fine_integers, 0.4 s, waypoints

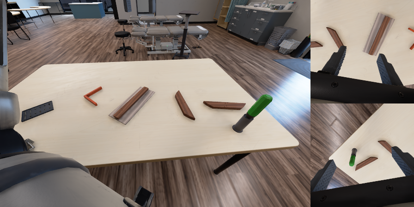R 388 -108 529, 0 0 -100, 0 100 0, 110. L 442 232 479, 0 0 -100, -3 100 0, 61. Base. Head 25 45. Camera 114 34 505, 64 30 -71, 42 -91 0
38825,-10786,52932,62,-31412,-13,11000,44247,23212,47930,-440,31370,14,6136,0,0,0,4348,7866

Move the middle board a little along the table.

38833,-10770,52931,62,-31412,-10,11000,45414,25542,41642,-7858,30382,70,6159,-11,-2,4,4336,7866
